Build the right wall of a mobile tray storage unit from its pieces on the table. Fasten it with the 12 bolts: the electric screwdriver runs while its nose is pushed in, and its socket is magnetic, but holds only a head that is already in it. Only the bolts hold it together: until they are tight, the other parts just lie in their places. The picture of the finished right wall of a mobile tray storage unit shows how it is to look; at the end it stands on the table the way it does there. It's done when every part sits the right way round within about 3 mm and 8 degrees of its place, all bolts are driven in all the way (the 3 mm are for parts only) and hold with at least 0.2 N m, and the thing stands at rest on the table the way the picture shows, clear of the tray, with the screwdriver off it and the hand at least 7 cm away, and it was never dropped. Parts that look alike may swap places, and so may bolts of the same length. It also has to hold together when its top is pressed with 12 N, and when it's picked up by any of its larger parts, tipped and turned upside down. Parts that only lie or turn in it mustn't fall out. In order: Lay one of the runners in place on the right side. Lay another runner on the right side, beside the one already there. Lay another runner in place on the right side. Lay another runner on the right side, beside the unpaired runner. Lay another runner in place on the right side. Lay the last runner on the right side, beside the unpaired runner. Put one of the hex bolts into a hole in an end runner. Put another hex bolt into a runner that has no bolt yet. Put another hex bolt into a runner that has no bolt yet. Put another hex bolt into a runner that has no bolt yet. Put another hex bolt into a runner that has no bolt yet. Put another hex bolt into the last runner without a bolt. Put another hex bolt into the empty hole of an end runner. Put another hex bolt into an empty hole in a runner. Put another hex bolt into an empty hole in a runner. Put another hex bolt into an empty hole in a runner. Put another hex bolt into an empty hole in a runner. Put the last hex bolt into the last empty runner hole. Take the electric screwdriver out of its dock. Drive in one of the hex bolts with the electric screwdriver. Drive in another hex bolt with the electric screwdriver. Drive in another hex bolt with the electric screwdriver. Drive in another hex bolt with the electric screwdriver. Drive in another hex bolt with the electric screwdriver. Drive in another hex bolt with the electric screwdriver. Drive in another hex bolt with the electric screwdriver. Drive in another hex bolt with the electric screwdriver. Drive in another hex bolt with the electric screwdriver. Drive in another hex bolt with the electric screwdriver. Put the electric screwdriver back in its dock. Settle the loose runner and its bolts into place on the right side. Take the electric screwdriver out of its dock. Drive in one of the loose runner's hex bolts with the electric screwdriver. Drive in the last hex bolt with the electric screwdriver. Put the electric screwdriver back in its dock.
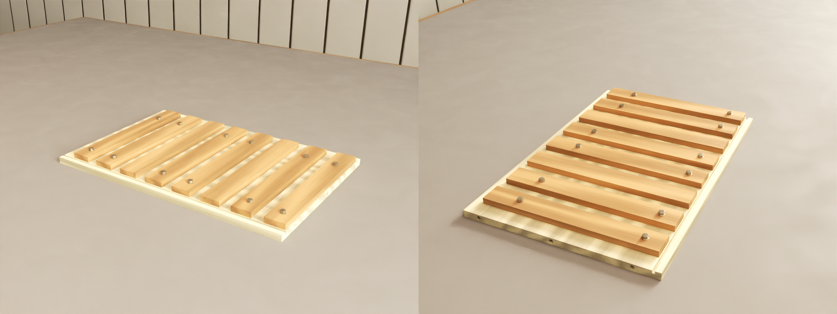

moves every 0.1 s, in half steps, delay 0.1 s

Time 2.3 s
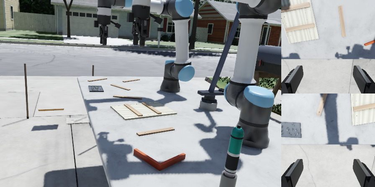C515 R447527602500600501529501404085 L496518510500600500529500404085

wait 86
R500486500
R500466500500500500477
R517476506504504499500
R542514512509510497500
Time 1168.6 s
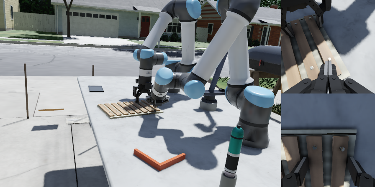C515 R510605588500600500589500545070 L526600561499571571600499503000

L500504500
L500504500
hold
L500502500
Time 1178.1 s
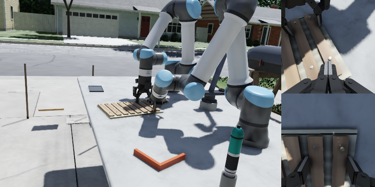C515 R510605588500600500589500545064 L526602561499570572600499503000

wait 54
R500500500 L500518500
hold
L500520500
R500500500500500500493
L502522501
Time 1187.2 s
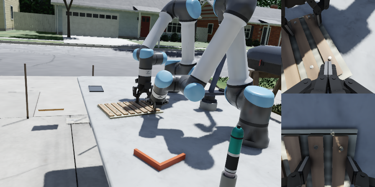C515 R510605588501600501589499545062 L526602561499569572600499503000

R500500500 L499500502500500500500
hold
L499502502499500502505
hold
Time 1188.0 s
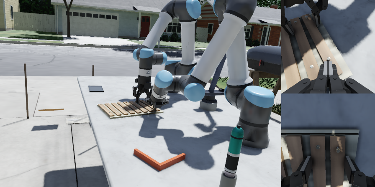C515 R510605588500600500589500545058 L526602561499570572600499503000

hold
hold
hold
hold
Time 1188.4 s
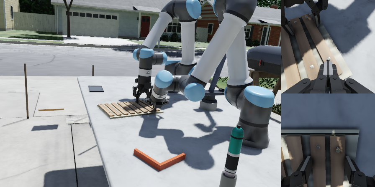C515 R510605588500600500589500545058 L526602561499570572600499503000

hold
hold
hold
hold
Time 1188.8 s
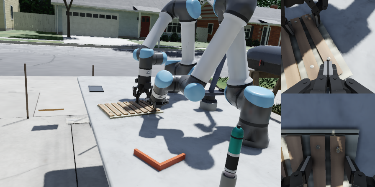C515 R510605588500600500589500545058 L526602561499570572600499503000

hold
hold
hold
hold
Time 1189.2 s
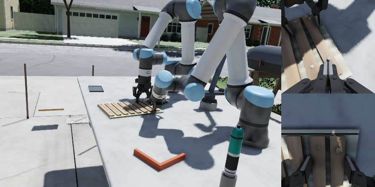C515 R510605588500600500589500545058 L526602561499570572600499503000

hold
hold
hold
hold
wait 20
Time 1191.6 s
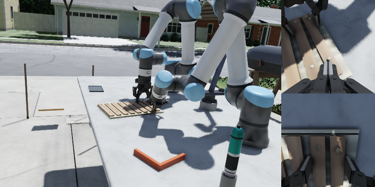C515 R510605588500600500589500545058 L526602561499570572600499503000

hold
hold
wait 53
L500502500
hold
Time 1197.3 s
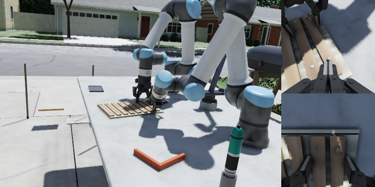C515 R510605588500600500589500545058 L526602561499570572600499503000

L500504500
hold
L500506500
hold
hold
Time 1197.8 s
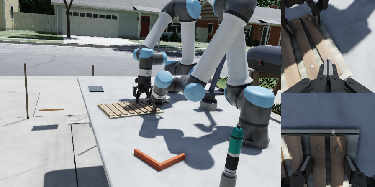C515 R510605588500600500589500545058 L526602561499569572600499502000

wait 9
R502500501
R502498501
R502494501
R502492501501500498504
R502490501
R500488500
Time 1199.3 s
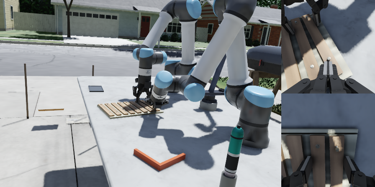C515 R510604588501600501589499545062 L526602561499569572600499502000

R500486500
R500486500
R498490499
hold
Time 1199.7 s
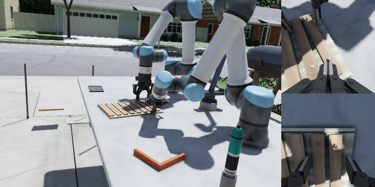C515 R510601588501600501589499545062 L526602561499569572600499502000

R500498500
hold
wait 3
R500500500500500500479
R502500501
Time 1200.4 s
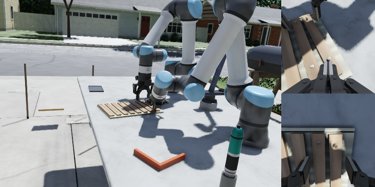C515 R510601588501600501589499545062 L526602561499569572600499502000

R506500502502500501471
R510500503
R510500503500500500490
R510500503
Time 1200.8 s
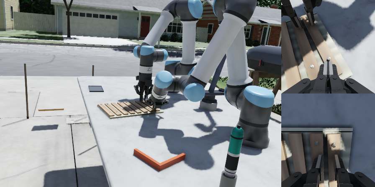C515 R511601588501600501589499545019 L526602561499569572600499502000

R510502503
hold
R502500501
R500500500500500500494
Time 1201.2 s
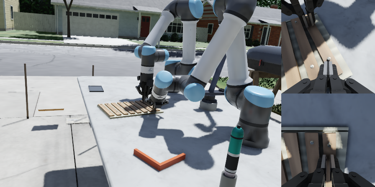C515 R513601589501600501589499545006 L526602561499569572600499502000

hold
hold
hold
R500502500
R500504500
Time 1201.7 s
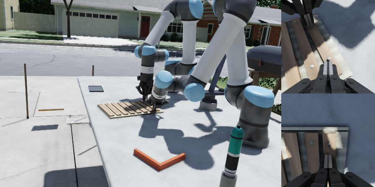C515 R513601589501600501589499545000 L526602561499569572600499502000

R500506500
R500504500
hold
hold
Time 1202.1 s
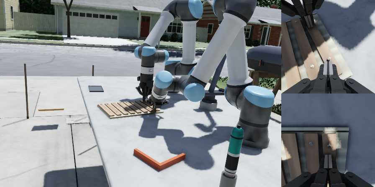C515 R513602589501600501589499545000 L526602561499569572600499502000

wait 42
L500504500
hold
L500502500
hold
hold
hold
hold
hold
hold
hold
hold
hold
R500502500
R500504500
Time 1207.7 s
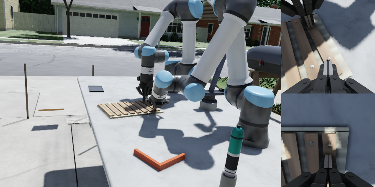C515 R513602589501600501589499545000 L526602561499569572600499502000

R500504500
R500504500
hold
R500502500
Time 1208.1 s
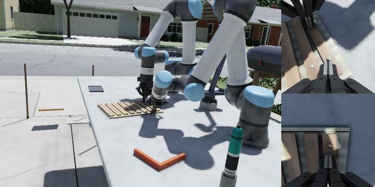C515 R513603589501600501589499545000 L526602561499569572600499502000

R500504500
hold
R502504501
hold
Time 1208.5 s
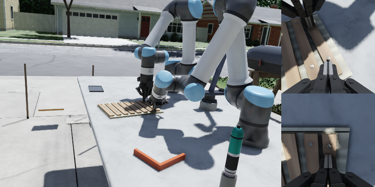C515 R513603589500600501589499545000 L526602561499569572600499502000

R504504501
hold
R505504504
hold
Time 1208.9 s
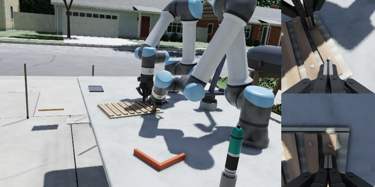C515 R513603589500600501589500545000 L526602561499569572600499502000

R503504503
R504504501
R506504502
hold
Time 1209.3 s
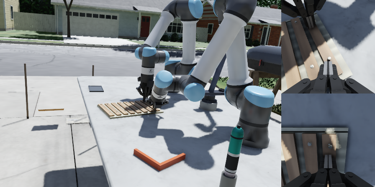C515 R513603589500600501589500545000 L526602561499569572600499502000

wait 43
R502506501
hold
R502508501
R504508501
hold
R506508502
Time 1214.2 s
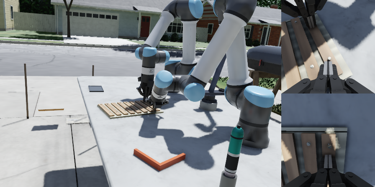C515 R514603589500600501589500545000 L526602561499569572600499502000

R505508504
R507508504
hold
R507508504
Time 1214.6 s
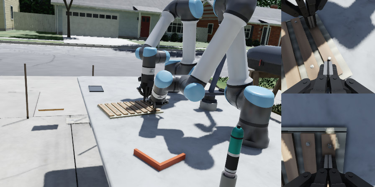C515 R514603589500600501589500545000 L526602561499569572600499502000

hold
hold
hold
hold
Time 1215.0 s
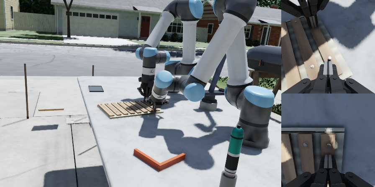C515 R515603590500600501589499545000 L526602561499569572600499502000

hold
hold
hold
hold
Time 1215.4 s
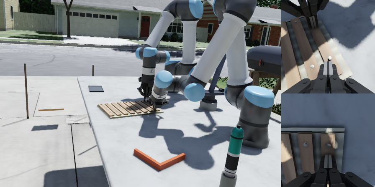C515 R515603590500600501589499545000 L526602561499569572600499502000

hold
hold
hold
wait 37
L500500500500500500508
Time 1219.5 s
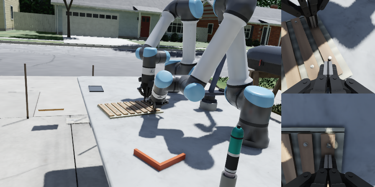C515 R515603590500600501589499545000 L526602561499569572600499503000

hold
hold
L500496500
L501492498
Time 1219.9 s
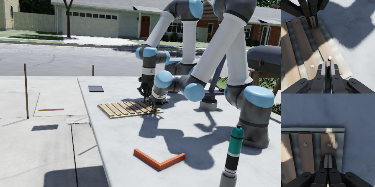C515 R515603590500600501589499545000 L526602561499569572600499503006

L500486494
L501480490
L500470487
L501464484500500500524
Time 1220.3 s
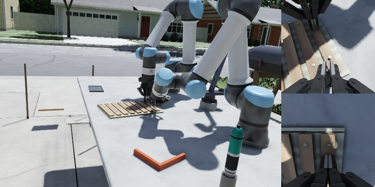C515 R515603590500600501589499545000 L526598559499569572600499503006

L501458477
L500454473
L502452473
L505456472
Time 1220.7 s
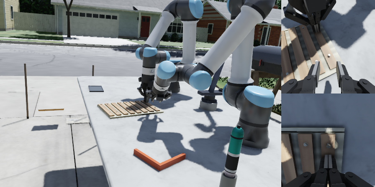C515 R515603590500600501589499545000 L526589554498569572600500503030

L510456457496500501500
L515454435492498504500
L516454417489498507500
L517460407485496508526
